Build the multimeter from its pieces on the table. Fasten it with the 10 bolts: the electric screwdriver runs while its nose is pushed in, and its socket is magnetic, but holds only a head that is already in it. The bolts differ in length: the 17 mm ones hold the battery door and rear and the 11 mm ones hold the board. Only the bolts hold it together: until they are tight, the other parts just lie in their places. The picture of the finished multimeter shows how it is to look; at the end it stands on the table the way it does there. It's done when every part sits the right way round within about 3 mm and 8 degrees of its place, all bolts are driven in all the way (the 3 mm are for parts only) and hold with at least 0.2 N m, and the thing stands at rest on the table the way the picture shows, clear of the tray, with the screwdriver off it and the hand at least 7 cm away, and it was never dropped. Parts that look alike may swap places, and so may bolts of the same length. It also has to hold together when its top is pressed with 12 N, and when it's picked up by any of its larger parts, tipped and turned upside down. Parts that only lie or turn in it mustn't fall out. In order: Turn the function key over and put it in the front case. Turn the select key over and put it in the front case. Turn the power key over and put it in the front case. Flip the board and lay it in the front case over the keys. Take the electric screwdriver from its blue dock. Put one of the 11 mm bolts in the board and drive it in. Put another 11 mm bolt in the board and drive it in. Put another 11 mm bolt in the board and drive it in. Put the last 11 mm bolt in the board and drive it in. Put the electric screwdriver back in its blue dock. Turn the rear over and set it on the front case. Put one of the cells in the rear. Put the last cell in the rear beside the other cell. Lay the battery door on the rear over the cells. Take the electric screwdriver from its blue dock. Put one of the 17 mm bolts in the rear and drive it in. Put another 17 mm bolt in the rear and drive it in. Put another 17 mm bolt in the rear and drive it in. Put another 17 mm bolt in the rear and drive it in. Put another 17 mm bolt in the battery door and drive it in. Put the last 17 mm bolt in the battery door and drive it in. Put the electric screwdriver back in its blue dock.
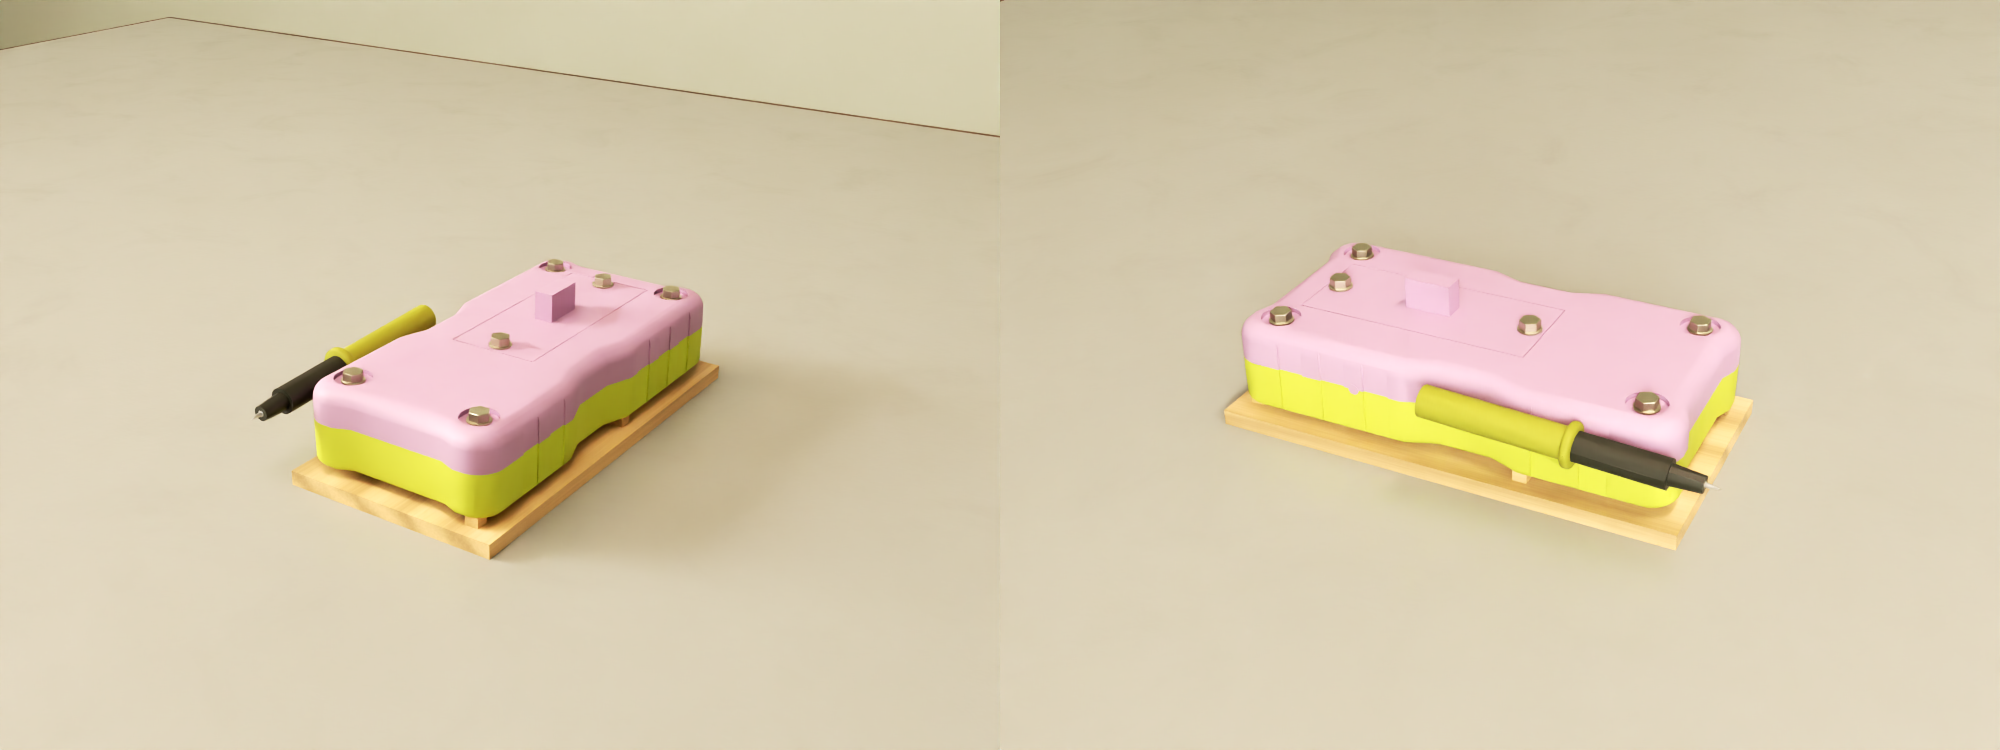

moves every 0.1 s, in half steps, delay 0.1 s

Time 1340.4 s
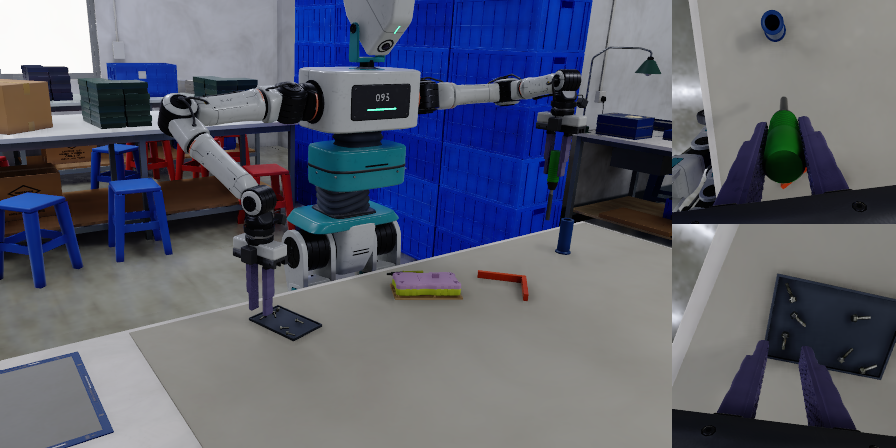C518 R459653563499600502580502441034e406546599 L656592669500600499566499425032e639539743

L423500430498488501500
R500500500498500501497 L421502431501488502500
L422500429500488500500
R499502503500502500497 L420500429498490501500
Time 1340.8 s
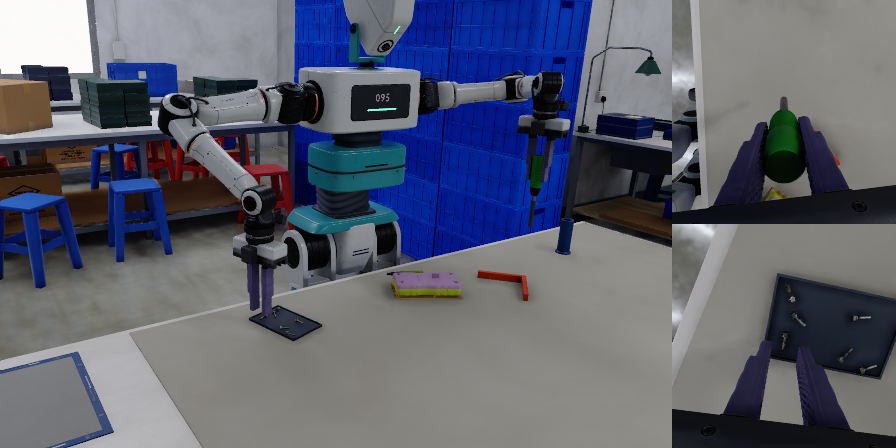C518 R459653563499600501581502441028e406546599 L639593654500600499573500432032e642535732

L418502430498490501500e508482424
R500500500500500500497 L421502431498488501500
L424502432500488500500
R500500500500500500497 L423504430501488502500
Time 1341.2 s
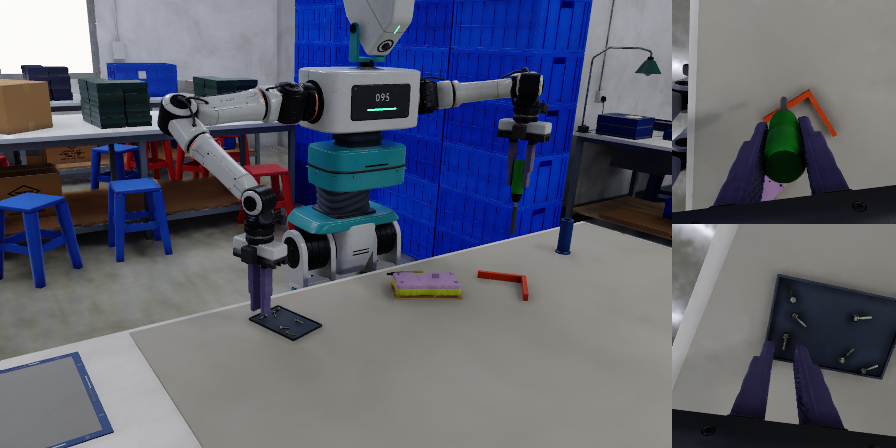C518 R459653563499600501580502440022e406546599 L622594639500600499579499438032e644532714

L423502430498488501500e486484411
R500500500502500499497 L423502430498490501500
L420502429498490501500
R500500500500500500497 L420504429498488501500
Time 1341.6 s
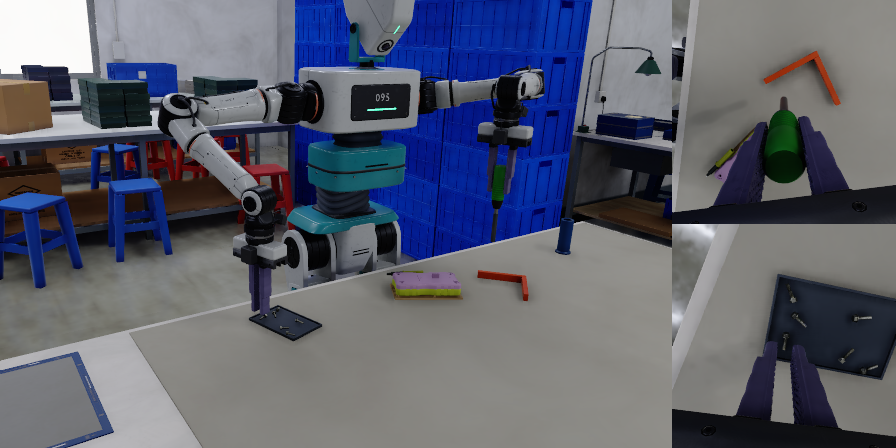C518 R459653563499600502580502440016e406546599 L604595624500600499584500445032e640529694

R500500500 L421502431498488501500
R500500500500500500497 L422500433498490501500
L424502434498490501500e449490421
L439502446500492500500
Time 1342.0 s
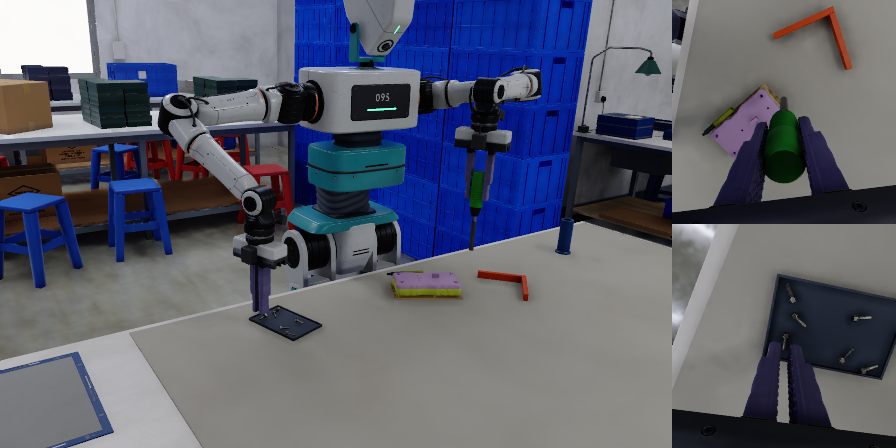C518 R459653563499600502580502440010e406546599 L587596608500600499588500453032e631528674

L458500460498494501500
L478498481
hold
R500500500500500500503 L500498500500500500500
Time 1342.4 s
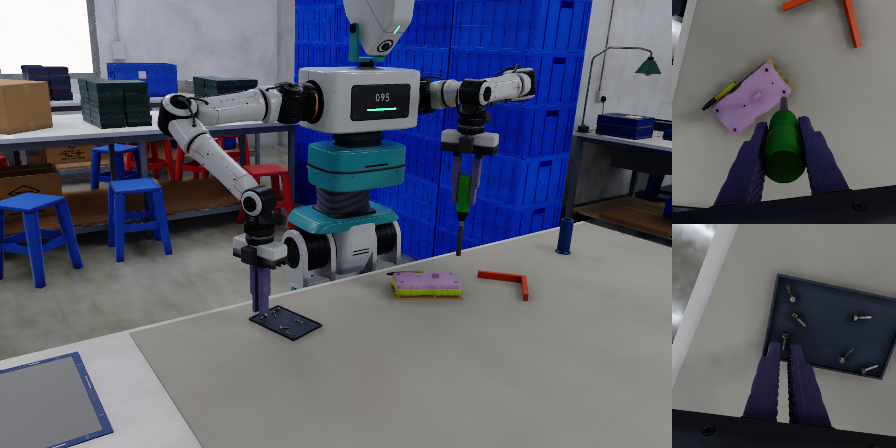C518 R459653563499600502580502440010e406546599 L579596601500600499590500456032e624527664

R500500500500500500503
R500500500500500500503
R500500500500500500503
R500500500500500500497
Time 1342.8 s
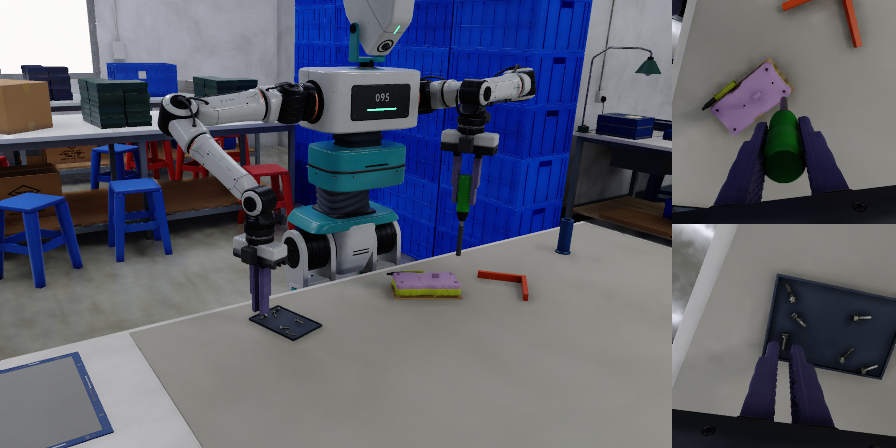C518 R459653563499600502580502440013e406546599 L579596601500600499590500456032e624527664

hold
hold
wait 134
R500504500
R500506500
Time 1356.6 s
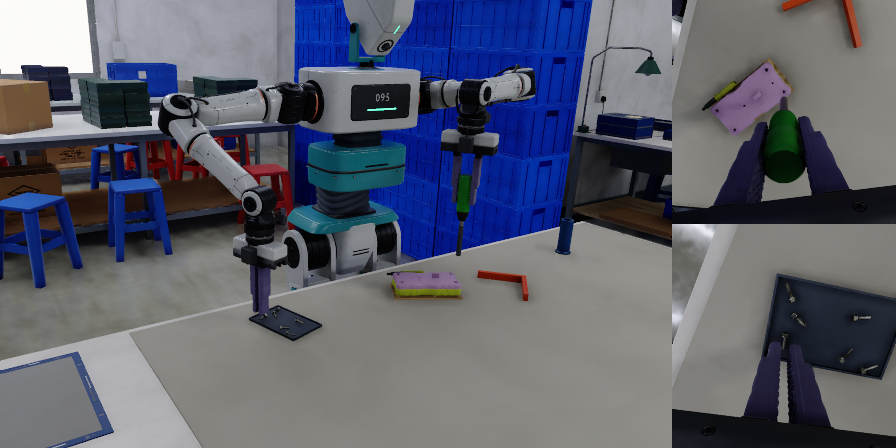C518 R459653563499600502580502440009e406546599 L579596601500600499590500456032e624527664

R501508502500498500500
R500510500
R498510501
R500512500
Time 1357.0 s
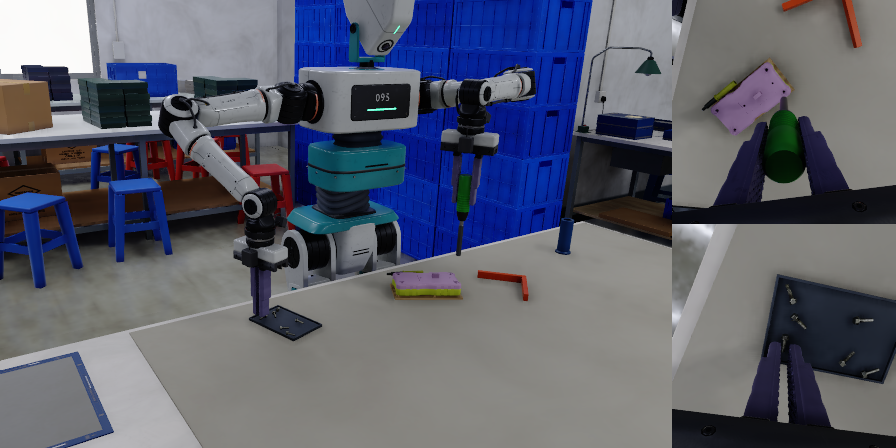C518 R459655563499600502581502441009e406546598 L579596601500600499590500456032e624527664

R500514500
R500512500
R500510500
hold
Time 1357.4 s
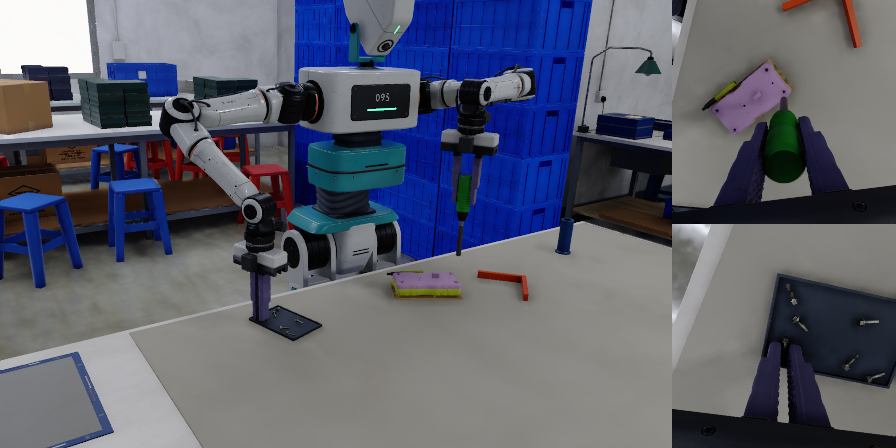C518 R459658563499600502581502441009e407547597 L579596601500600499590500456032e624527664

hold
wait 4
R500500500500500500497
hold
hold
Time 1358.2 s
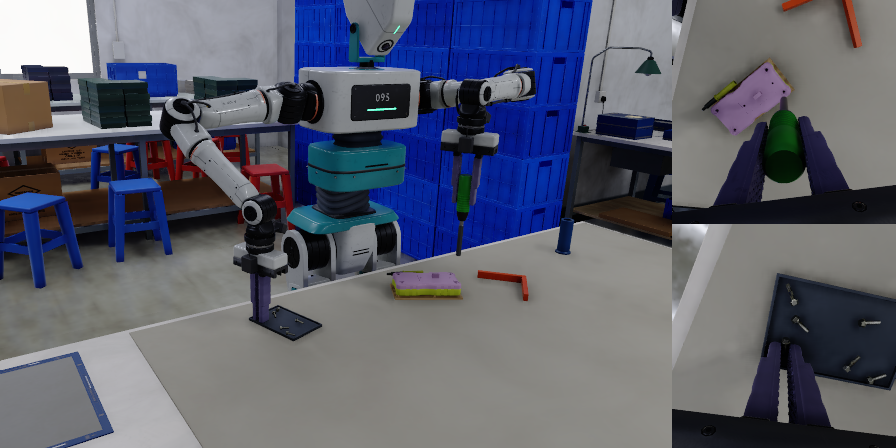C518 R459658563499600502581502441009e408548597 L579596601500600499590500456032e624527664

R500500500500500500504
R500500500500500500504
hold
hold
hold
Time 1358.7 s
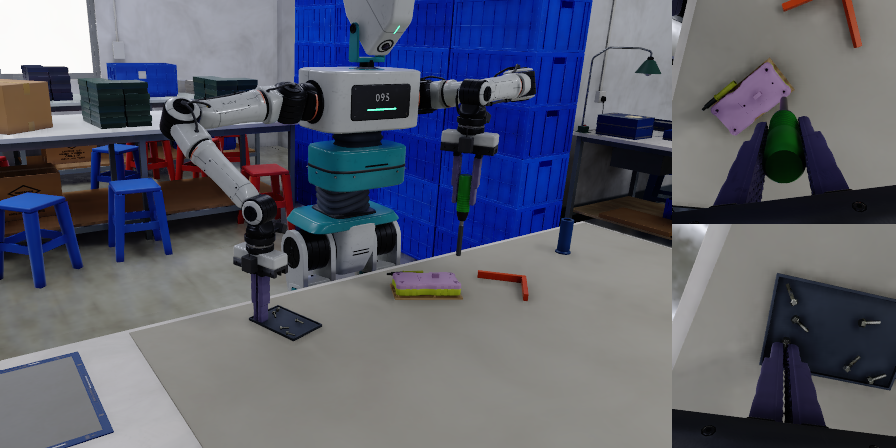C518 R459659563499600502581502441004e408548597 L579596601500600499590500456032e624527664

hold
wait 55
R500498500
R500488500
R504476500501500497500
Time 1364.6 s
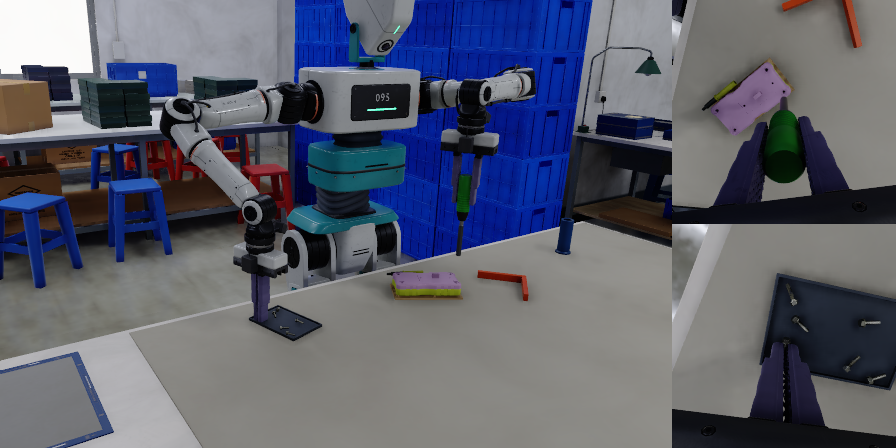C518 R459658563499600502581502441003e408548597 L579596601500600499590500456032e624527664

R525470510508502493500
R552470519519504487500
R581476528529506481500
R603484536535510474500
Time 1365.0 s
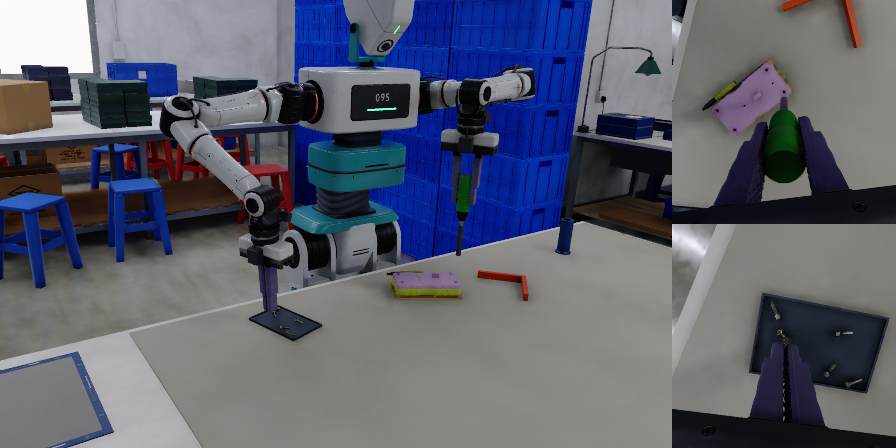C518 R467652566507599511579502439003e407547597 L579596601500600499590500456032e624527664

R612486537536510470500e538516465
R612484537537510467500
R613482535537510467500
R612482537537510467500
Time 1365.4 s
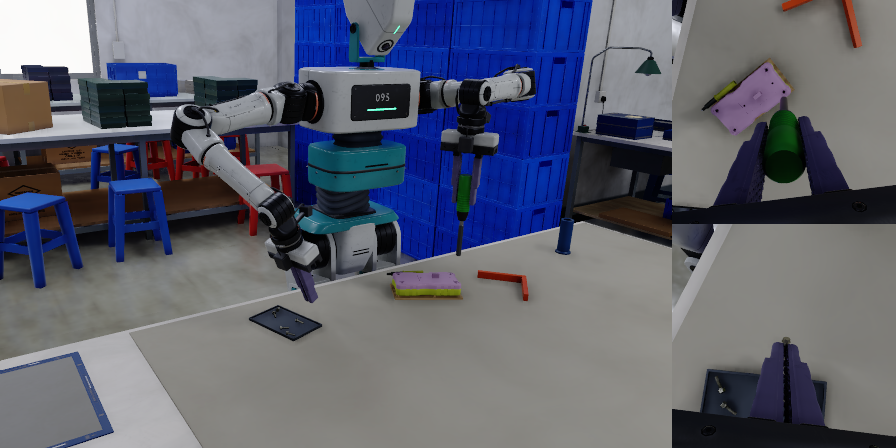C518 R492648573530588536575502434003e416551589 L579596601500600499590500456032e624527664

R611480535534512466500
R609480536532512465500
R611480535534512464500e545542483
R611478534534512464500
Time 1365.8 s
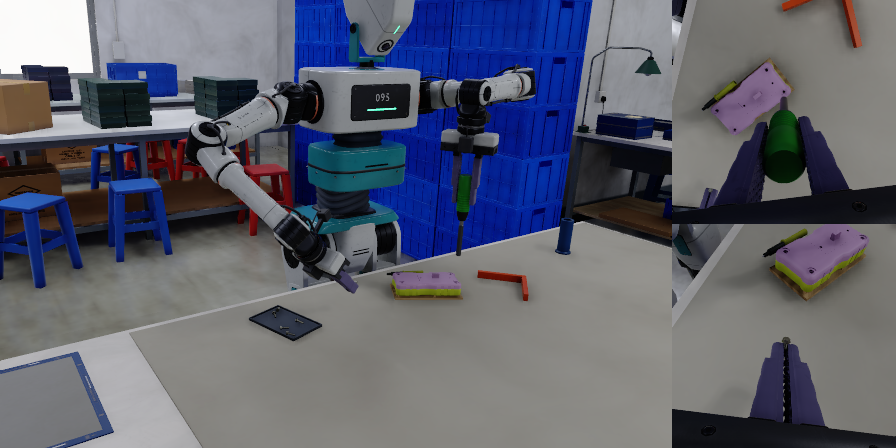C518 R516643581554565553570501429003e425559584 L579596601500600499590500456032e624527664

R610478532530510465500
R606480533525510469500
R605486536519510476500
R603492536515510482500
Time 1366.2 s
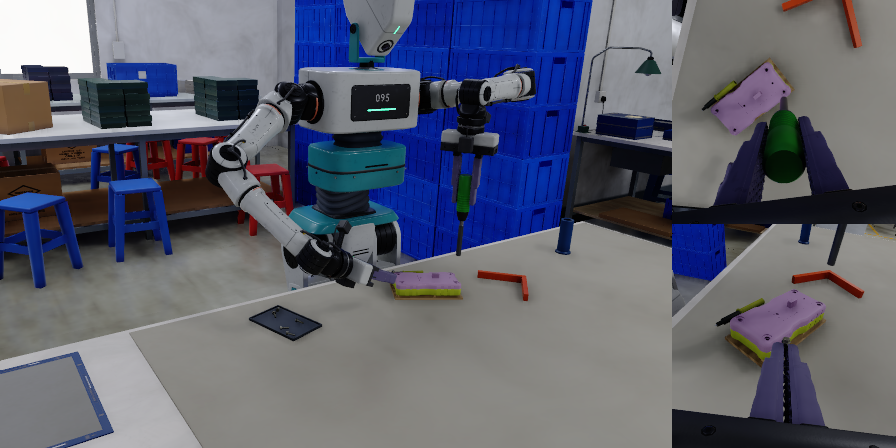C518 R540639587571538560565500424003e437571582 L579596601500600499590500456032e624527664

R603496536513508482500e557546504
R603496536513508482500
R603496536512508485500
R599496536510508486500
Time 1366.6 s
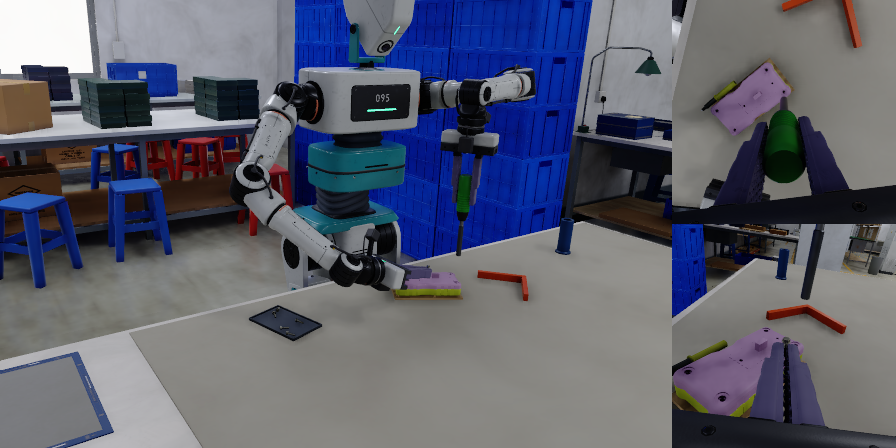C518 R563638595578521559560500420003e450582583 L579596601500600499590500456032e624527664

R579496528508506488500
R554498520505506492500
R529500509502504495500
hold
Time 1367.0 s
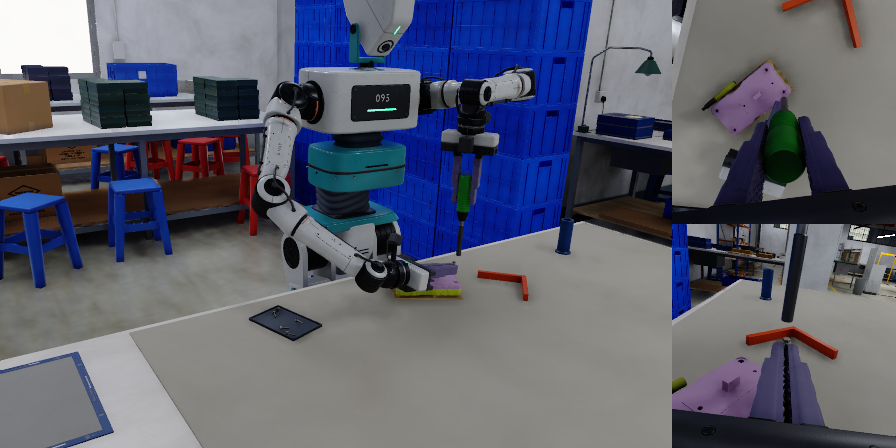C518 R578637600582512556557500418003e462591587 L579596601500600499590500456032e624527664

R500500500
R498500501
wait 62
R500498500
R503496503498500505500
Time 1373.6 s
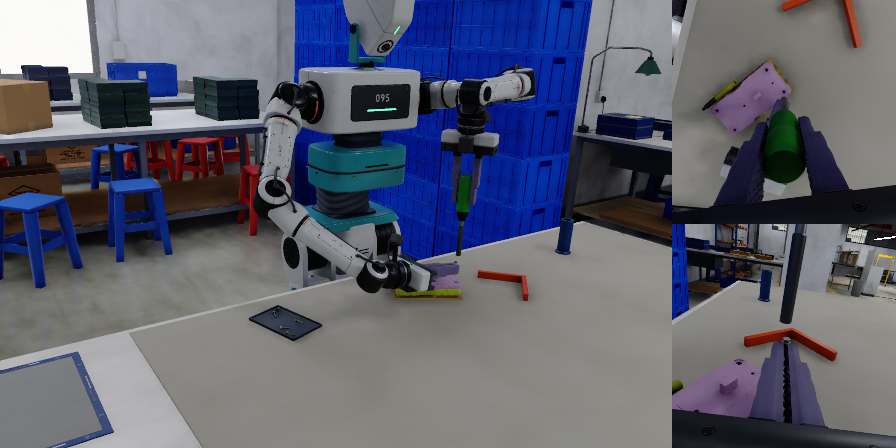C518 R578637600582512556557499418003e462591587 L579596601500600499590500456032e624527664

R507492506495500508500
R507488508493500511500
R505486509493500511500
R504486505494500507500
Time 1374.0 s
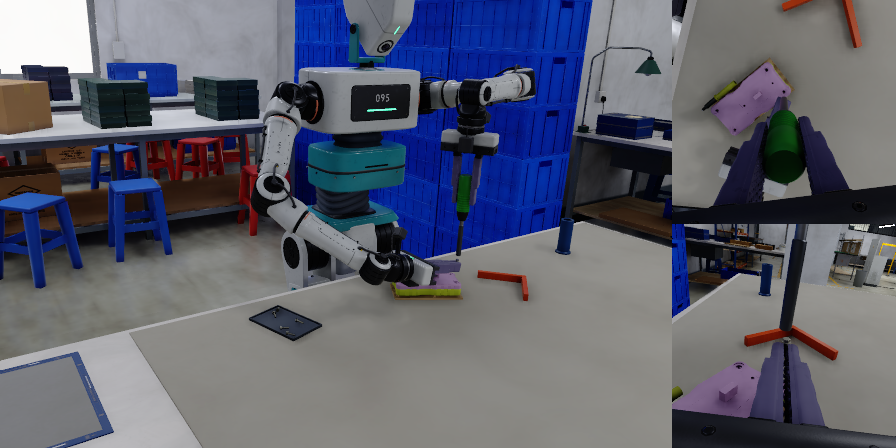C518 R580636601581518556557500418003e461588585 L579596601500600499590500456032e624527664

R501490504
R500494500
R500494500
R497496499501500497500
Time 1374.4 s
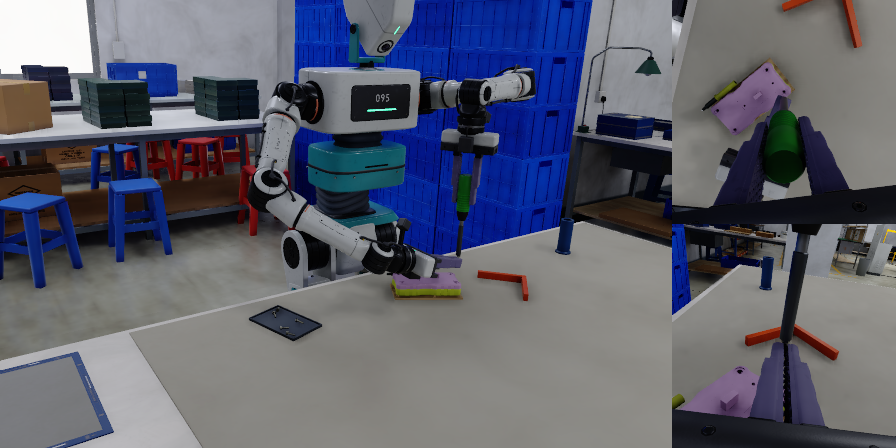C518 R580634602580522555557500418003e460585583 L579596601500600499590500456032e624527664

R500496500504500494500e504504505
R501496502508500488500
R503498501508500488500 L501500502500504500500
R503498501505500492500 L501498502500512500500
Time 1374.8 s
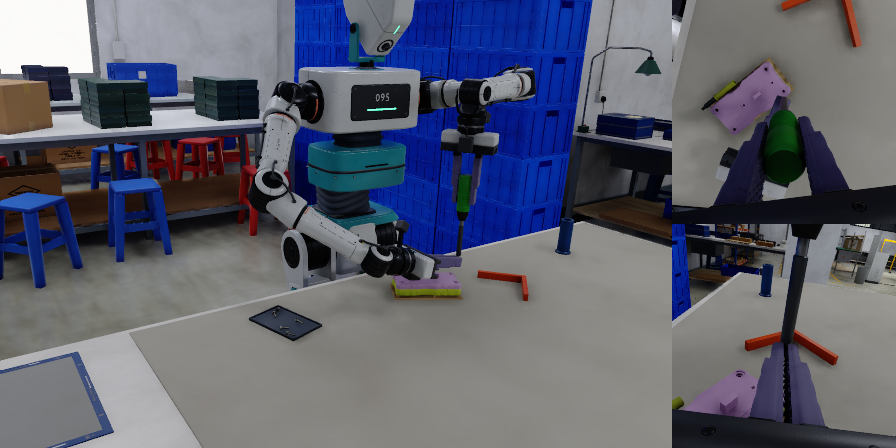C518 R580633602581516556557500418003e461587584 L579596601500600498590500456032e624527664

R503498501 L500498500501524497500
L498498501502542499500
L498500501500554500500
R500500500502500499504 L500500500500558500500
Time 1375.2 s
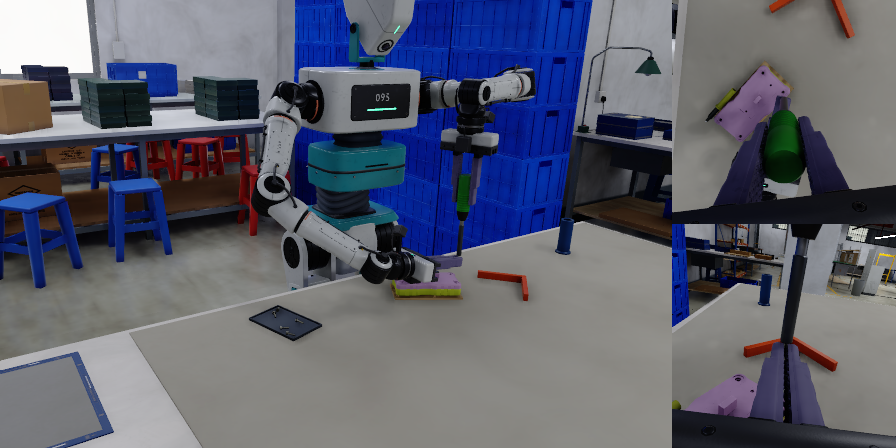C518 R580633602582512556557499418003e462589586 L579596601500600499580499440032e624527663

L500500500500558500500
R500498500500500500500 L498500501500558500500
L498498501500560500500
L498498501501560502500
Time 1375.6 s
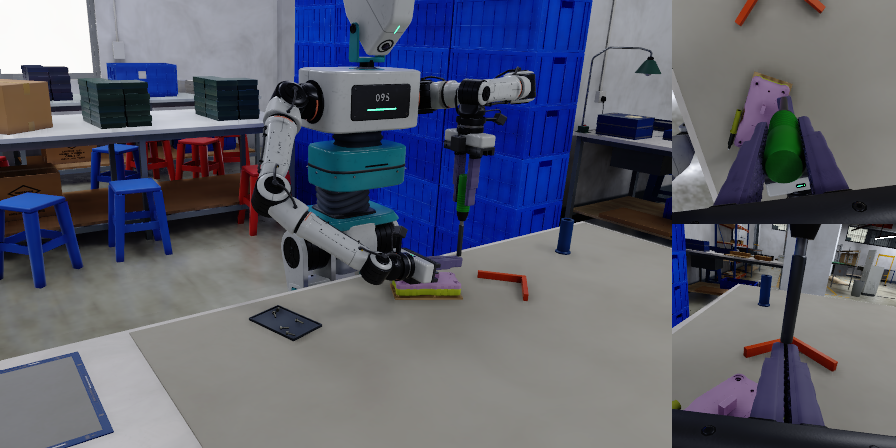C518 R580633602582512556557500418003e462589586 L578596602500600499546499411032e624529663

L498500501501556502500
L498500501500548500500
L498500501500532500500
R500498500 L500498500501508502500
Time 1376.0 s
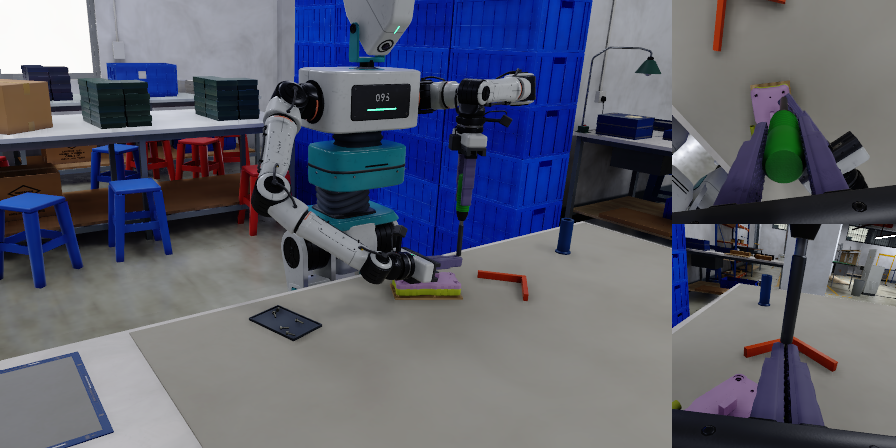C518 R580633602582512556557500418002e462589586 L578596603499600499506499400032e624530663

R500496500 L500498500501490502500
L500500500500484500500
L500500500500486500500
hold
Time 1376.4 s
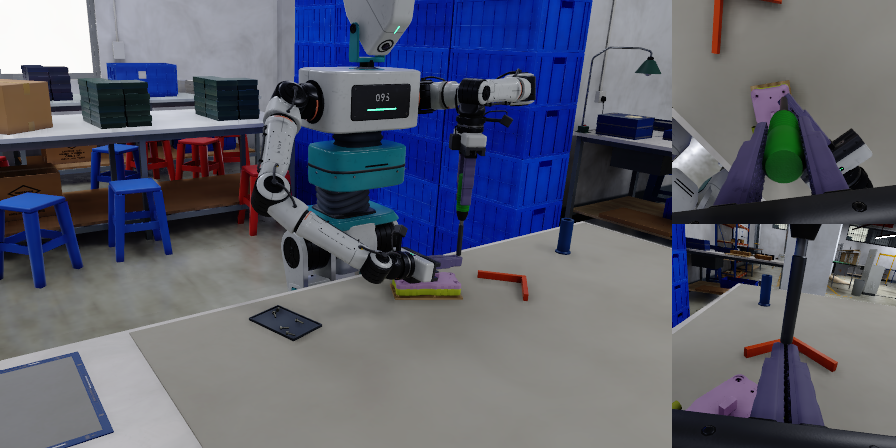C518 R580633602582512556557500418002e462589585 L578596603499600499507499400032e624530663

hold
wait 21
R500500500500500500514
R500500500500500500512
hold
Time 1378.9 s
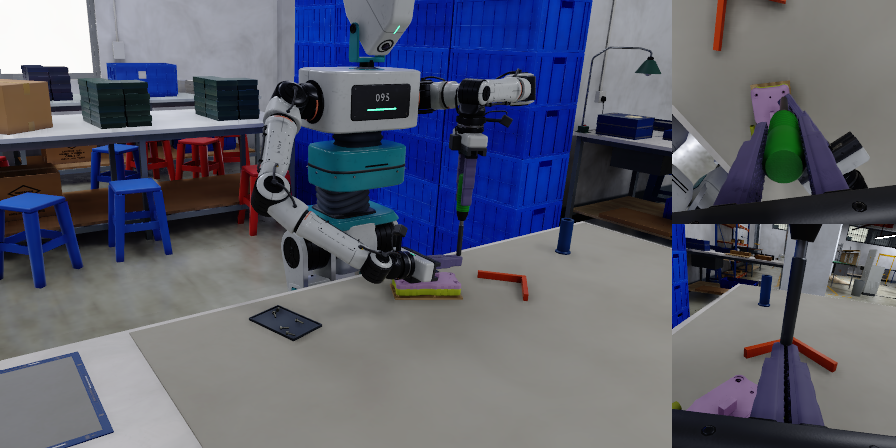C518 R580632602582512556557500418002e462589585 L578596602499600499510499401032e624530663

hold
hold
hold
hold
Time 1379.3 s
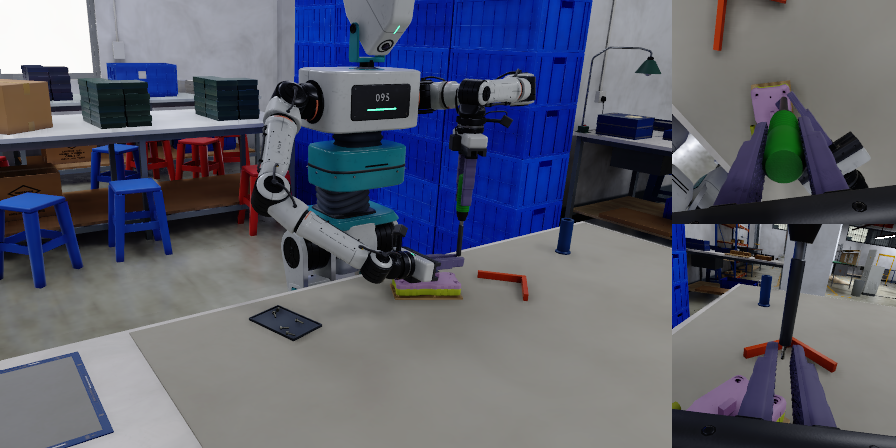C518 R580632602582512556557500418014e462589585 L578596602499600499510500401032e624530663

hold
hold
hold
hold
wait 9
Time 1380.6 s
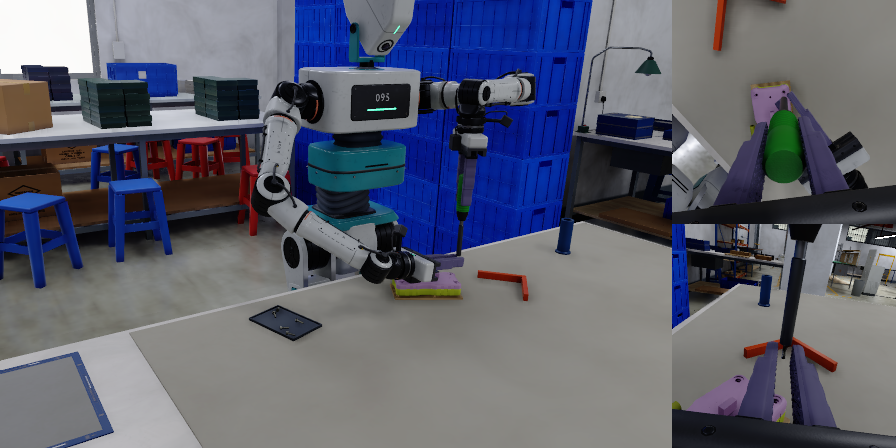C518 R580632602582512556557500418014e462589585 L578596602499600499510499401032e624530663

hold
hold
hold
hold
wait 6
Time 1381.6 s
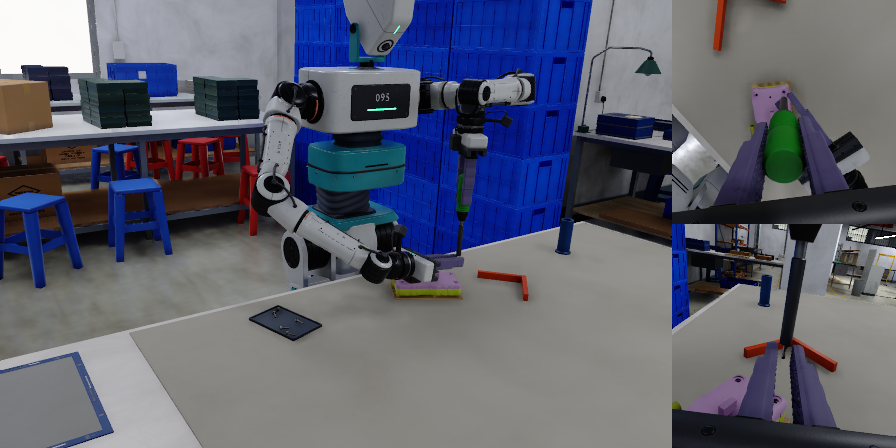C518 R580632602582512556557500418014e462589585 L578596602499600499510499401032e624530663

hold
hold
hold
hold
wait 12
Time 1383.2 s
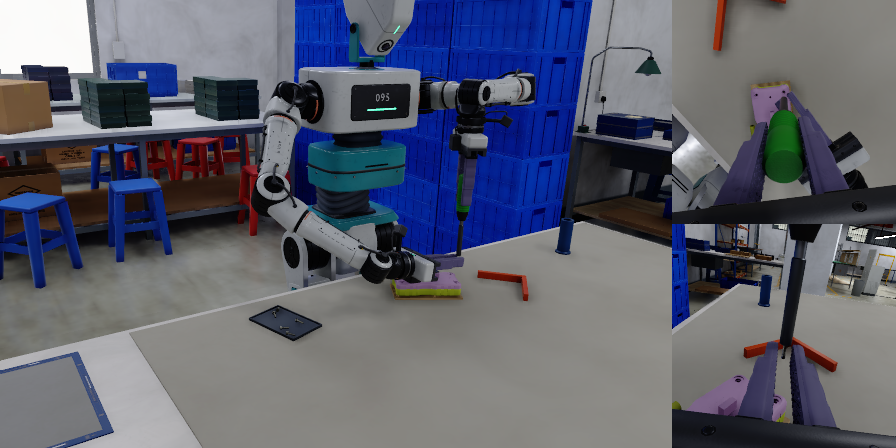C518 R580632602582512556557500418014e462589585 L578596602499600499510499401032e624530663

hold
hold
hold
hold
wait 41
